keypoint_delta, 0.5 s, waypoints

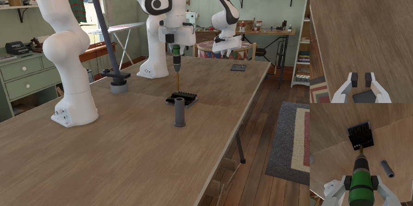R 87 231 1128, 1 100 1, 64 0 -77, 35. L 431 369 1576, -22 82 -52, -63 29 72, 14. Camera 1251, -2 39 92, 100 6 0

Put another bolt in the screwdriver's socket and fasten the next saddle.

R499529497506501491494501506 L556499530535529568520535557
